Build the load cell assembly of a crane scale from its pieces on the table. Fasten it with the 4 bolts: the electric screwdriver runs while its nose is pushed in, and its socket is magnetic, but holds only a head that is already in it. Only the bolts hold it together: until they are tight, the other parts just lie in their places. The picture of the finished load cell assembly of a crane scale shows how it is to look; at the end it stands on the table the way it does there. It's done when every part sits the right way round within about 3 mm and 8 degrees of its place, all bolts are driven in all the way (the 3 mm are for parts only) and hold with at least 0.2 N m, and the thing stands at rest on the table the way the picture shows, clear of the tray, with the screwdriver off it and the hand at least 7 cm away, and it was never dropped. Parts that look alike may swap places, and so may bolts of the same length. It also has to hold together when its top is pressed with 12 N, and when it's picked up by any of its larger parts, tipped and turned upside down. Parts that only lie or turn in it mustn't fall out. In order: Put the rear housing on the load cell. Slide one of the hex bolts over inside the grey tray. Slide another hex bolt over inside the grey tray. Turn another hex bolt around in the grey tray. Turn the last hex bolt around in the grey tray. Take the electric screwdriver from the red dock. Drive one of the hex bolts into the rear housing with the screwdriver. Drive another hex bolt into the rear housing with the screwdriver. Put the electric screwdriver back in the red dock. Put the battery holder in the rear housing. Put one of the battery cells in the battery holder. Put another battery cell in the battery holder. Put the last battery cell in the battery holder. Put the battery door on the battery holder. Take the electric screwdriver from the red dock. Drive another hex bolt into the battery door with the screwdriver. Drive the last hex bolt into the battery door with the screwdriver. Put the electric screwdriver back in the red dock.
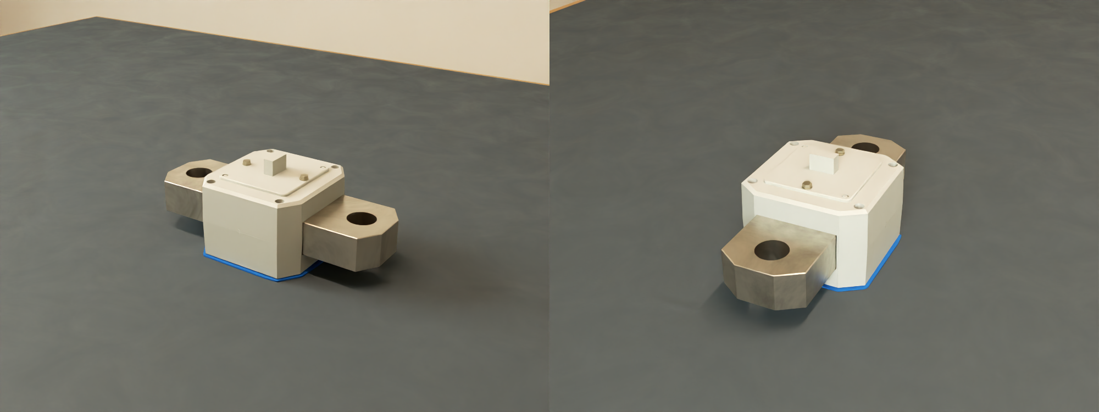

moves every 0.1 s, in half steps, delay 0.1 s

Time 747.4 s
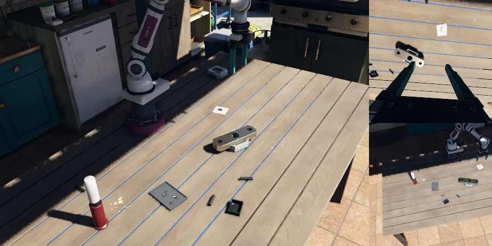C533 R551646569500600500561500580080

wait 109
R501500503
R504506512500496500500
R506514527501490498493
R510526552501480496500
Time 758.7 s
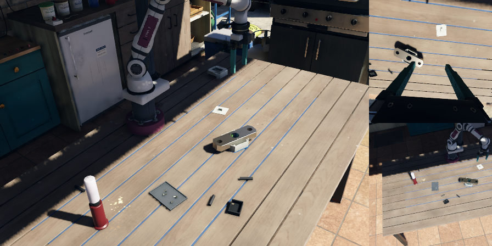C533 R552648572501600500558500582080

R514534572499472496487
R515536583499468496500
R513536587502466494495
R515540589503466492500
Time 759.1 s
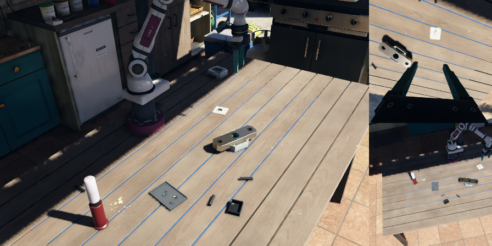C533 R555655589504600500537499593062

R516542592502468494494
R513540595504468495500
R510540596504466493495
R509540594503466492500
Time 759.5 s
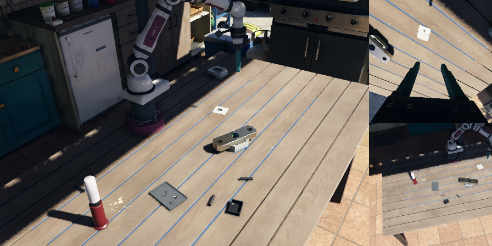C533 R557665609507600502513497599051

R508540591502468494494
R505540592504468495500
R502536595504468495493
R498534596502468494500
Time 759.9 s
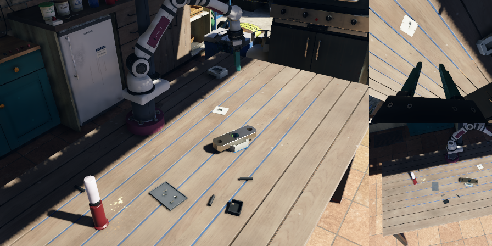C533 R558673629510599504489497599038

R496536596502468494500
R493538592504468493500
R489538591504468493500
R487538590502468494500
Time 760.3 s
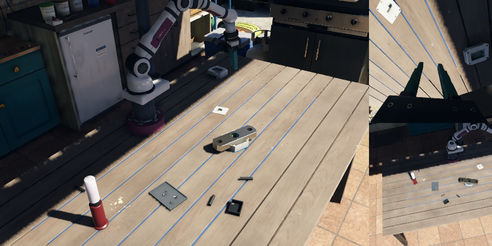C533 R556681649513599507466498594038

R487540590502468494500
R486540592504470495500
R484536594504470495500
R481536590504470495500
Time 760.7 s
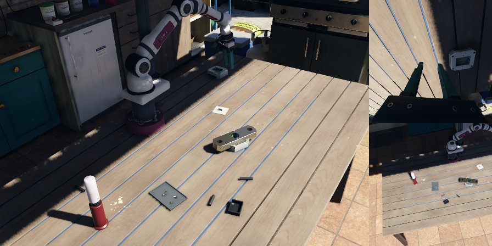C533 R553690669514599510445499584038

R479534584504470495500
R478528573502474494500
R481522559501480496500
R487514540503486497500
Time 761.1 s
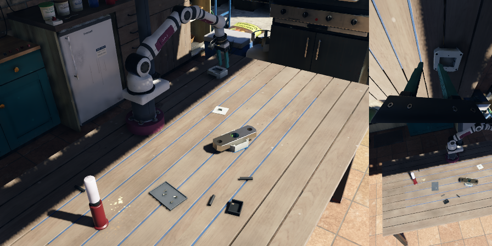C533 R548696685515598513430501572038

R492508523503490499500
R498504512
hold
hold
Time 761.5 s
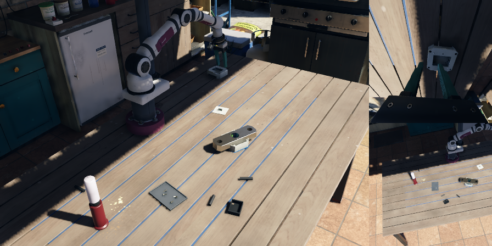C533 R547697688514598514427501569038

hold
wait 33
R500504500
R504514501
R506526502501500498492
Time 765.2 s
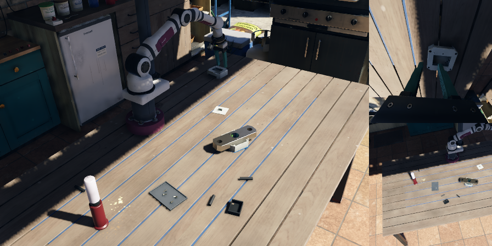C533 R547698688514598515427501569038

R506538502
R503542503
R503530505
R501518503502500501500
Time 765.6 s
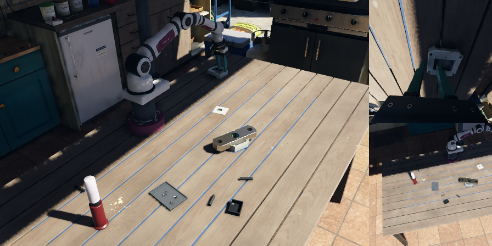C533 R548706689515598515427501569030

R500508500
R500502500
hold
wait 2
R500500500500500500470
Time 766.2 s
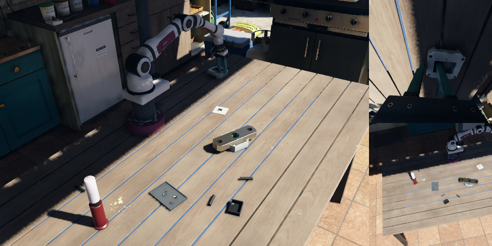C533 R548708689515598516427500569030

hold
hold
hold
hold
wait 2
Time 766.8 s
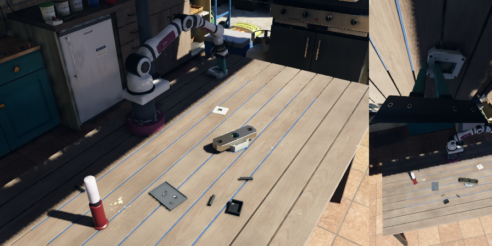C533 R548707689515598515427500569017

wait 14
R500498500
R499488496500502500500
R500476487500508500500
R498472461500526500500
R497476432499546502500
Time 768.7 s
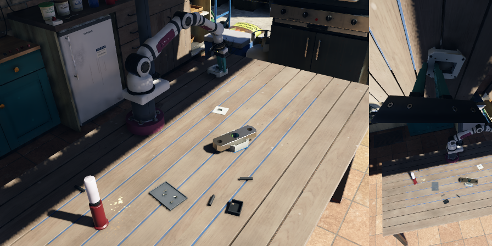C533 R548703685517597515434500575017

R497482415499556502500
R499486407499562502500
R500488403499564502500
R498490405499562502500
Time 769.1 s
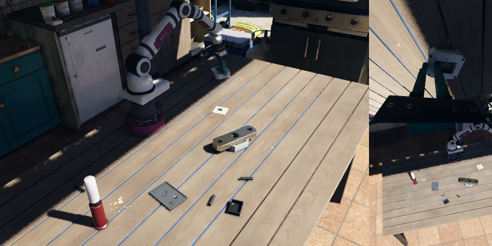C533 R548700665521598508473498596017

R497490406499562502500
R497492406499564502500
R495490406499564502500
R493488407500562500500
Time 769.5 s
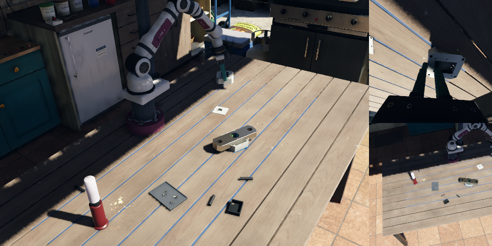C533 R547698645521598499519497598017

R494486410498562499500
R494488410498564499500
R495490408500564500500
R493492405500562500500
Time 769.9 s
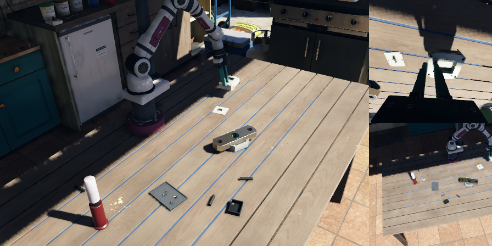C533 R546695625519598491562496579017

R492492403498562499500
R490492402498562499500
R491494400498564499500
R492496403498564499500
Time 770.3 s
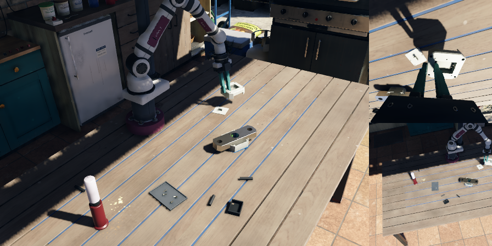C533 R544694604513598484591495542017

R493496405498562499500
R495494406498562499500
R494494410499562497500
R492494411497562497500
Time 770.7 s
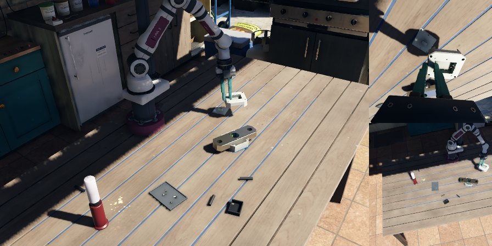C533 R543693584505598480600494497017

R490496408496562499500
R493496407498564499500
R495498408496564499500
R496498410496562499500
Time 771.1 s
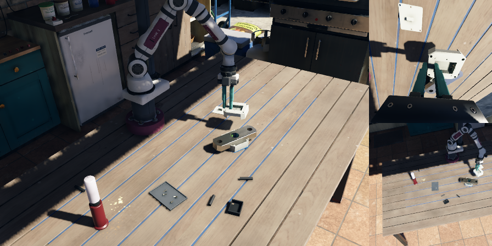C533 R541692564496598479587494451017

R495498412496560499500
R497500415496560499500
R497504427496552499500
R497508444496540499500
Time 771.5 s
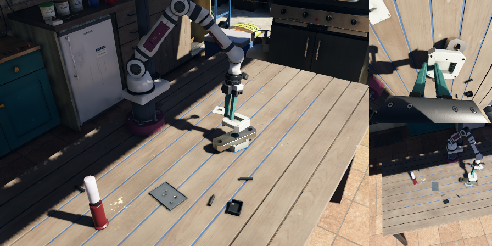C533 R540692547488598482559493419017

R498514468498524499500
R500516487
R499510496498502499500
R501504498
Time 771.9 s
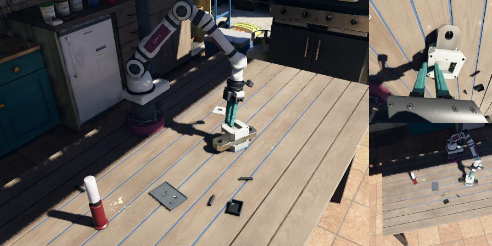C533 R540695542486597483550492414017

hold
hold
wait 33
R498502499502500501500
R497504497
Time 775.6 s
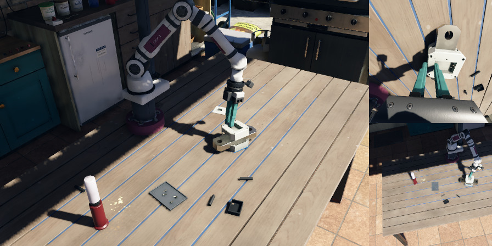C533 R540696542486598483550492414017

R497506495501500503500
R499508497
R500506500
R502504501
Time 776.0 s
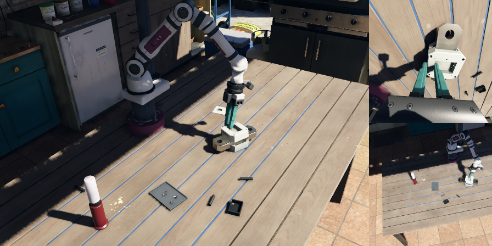C533 R540697542485597484550493414017

R503502499
R503500497
R504500495504500501500
R501500496508500503500
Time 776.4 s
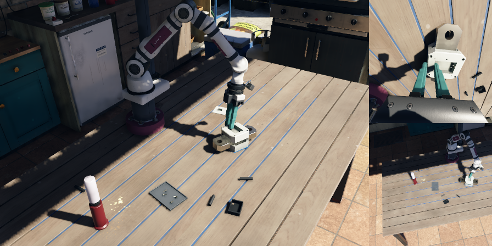C533 R540697541484598485550495413017

R501502496508500503500
R501502498505500504500
R501502498503502503500
R501504498502500501500
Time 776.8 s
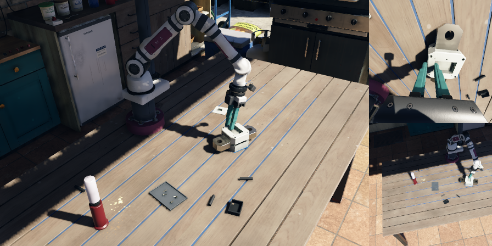C533 R540698541481598490550501413017

R500504500502500501500
R500506500
R499506502
R500506500
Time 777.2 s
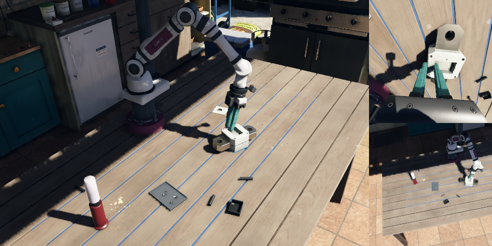C533 R540699541481598491550502413017

R500506500
R500504500
R500504500
R500504500
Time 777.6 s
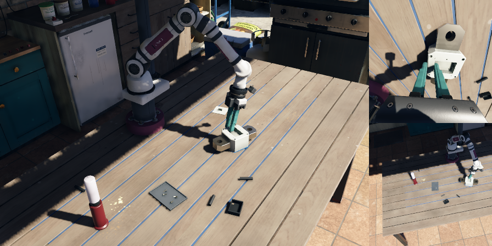C533 R540700541481598491550501413017

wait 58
R500504500500500500515
R500504500500500500511
hold
hold
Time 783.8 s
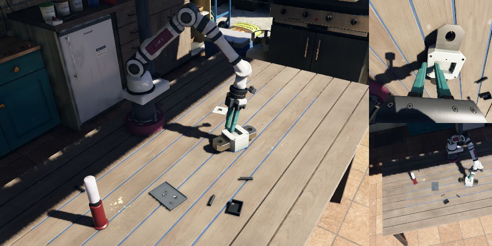C533 R540700541481598491550501413028

hold
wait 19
R500492500
R500480500
R489472490500500500505
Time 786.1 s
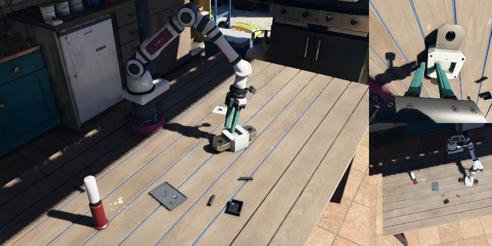C533 R540698541481598491550501413028

R472468470501498498500
R458470448503498497513
R446480434503498497500
R440488426501500496509
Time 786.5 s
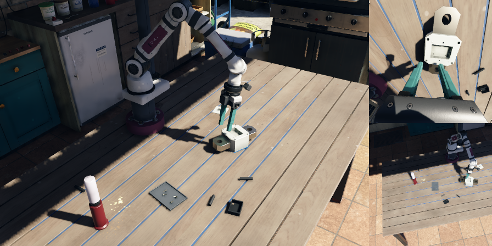C533 R532692531484598492551502414041

R441492424501500496500
R442496422501498496508
R439502423501498496500
R440504426501498496510
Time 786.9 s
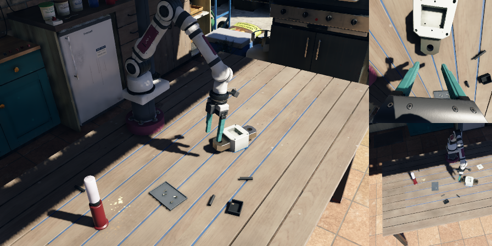C533 R519692514488599495551501414058

R440504426501498496500
R438504425501500496500
R435508424501500496500
R436512426501498496500
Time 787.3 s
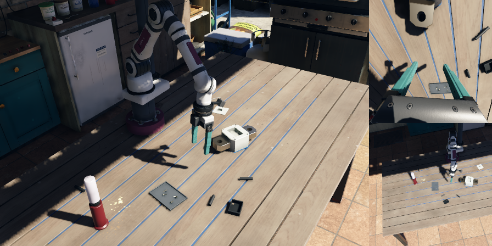C533 R506693498492600497552501415068

R440514426
R442514426499498497500
R442516428499498496500
R442518428501498496500
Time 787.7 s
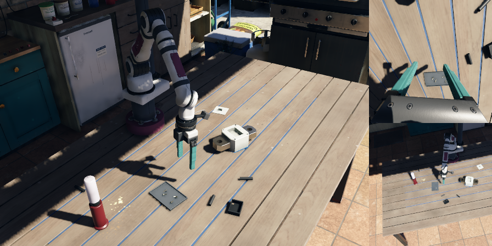C533 R493696482496600498553501416068

R442520428501500496500
R446522434499500496500
R455522445499498497500
R469518460
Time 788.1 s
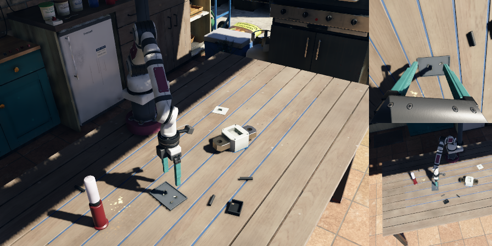C533 R482700468499600500554501416068

R480512472498500499500
R487506483
R494502494500500500500
hold
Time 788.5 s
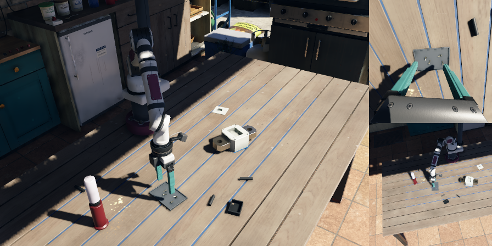C533 R479702465500600500554500416068

hold
hold
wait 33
R502502501500498500486
R503504499500494500500
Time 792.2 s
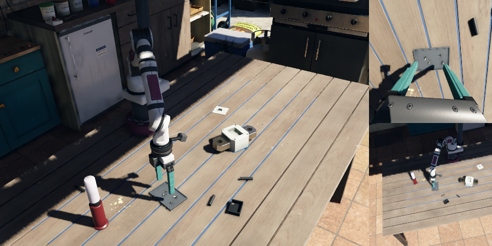C533 R479702465500600500555500416068

R505506497500488500460
R508508496500478500460
R511510497500470500469
R516512497500466500500
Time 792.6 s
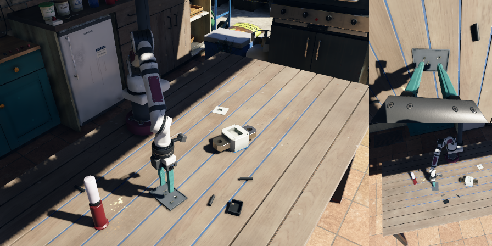C533 R480704464500600500567501426021

R519514494500466500500
R517512493500466500500
R515512492498464499500
R513512492498466499500
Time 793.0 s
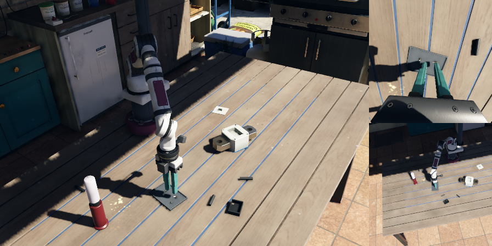C533 R484707463499600500584501446019

R513512494500470500500
R510514495500474500500
R506516496501482498500
R501518498501492498500
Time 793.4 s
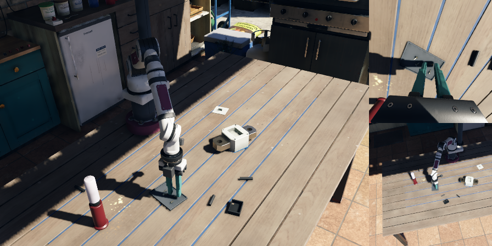C533 R486710461500600500593500463019

R499518502
R499512502
hold
hold
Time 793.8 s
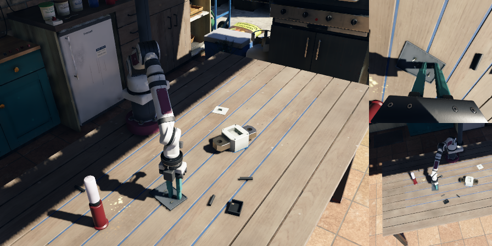C533 R486712462500600500593500464019

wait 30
R500502500500498500496
hold
hold
R498502499500500500496
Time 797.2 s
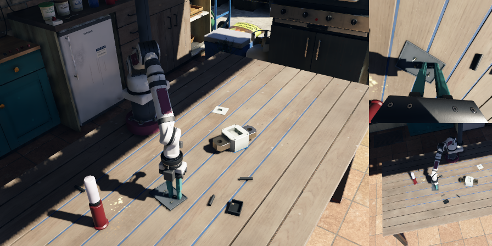C533 R486712462500600500594500465015

hold
R500502500500502500497
hold
R500502500500500500497
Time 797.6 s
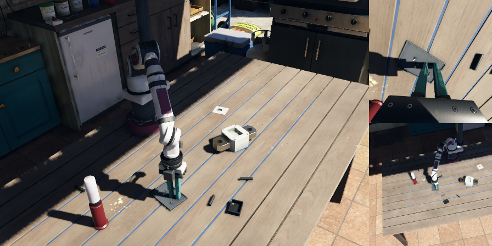C533 R486712462500600500593500464013

R500502500500500500497
R500502500500500500497
R500502500500500500497
R500502500500500500497
R500502500500500500497
R500502500500500500497
R500502500500500500497
R500502500500500500497
R500502500500500500497
R500502500500500500506
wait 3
R500496500500498500500
R498486499500494500500
R494482500500480500500
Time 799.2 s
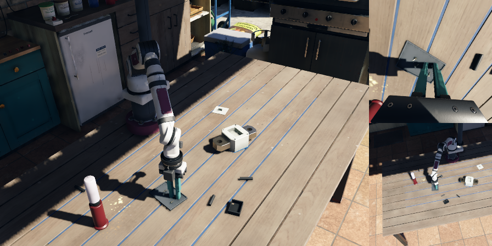C533 R486711462500600500594500466013

R492490499500462500500
R490498499500448500500
R488500498500442500500
R486500498500440500500
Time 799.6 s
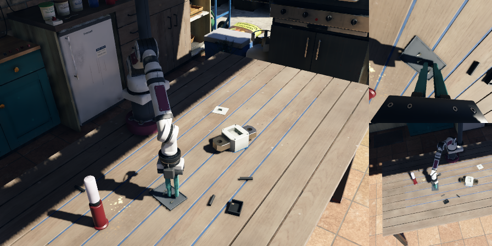C533 R484710461500600500600500496013

R486500498499440502500
R486500498499440502500
R488500498500440500500
R490502499500444500500
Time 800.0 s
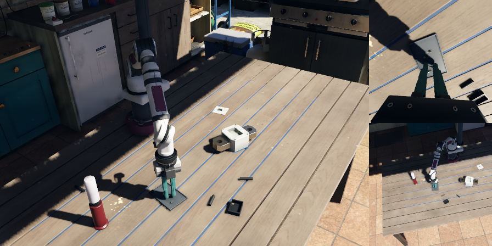C533 R481710461500600500591500541013

R490504499500454500500
R492508497500466500500
R496514499500482500500
R498516499
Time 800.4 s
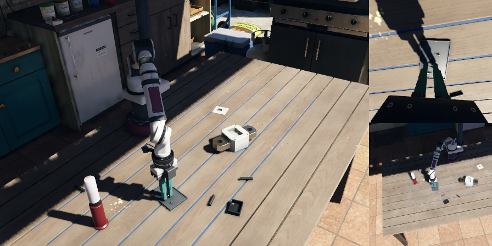C533 R479711461500600500574500567013

hold
R500504500
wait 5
R500504500500500500514
R500504500500500500506
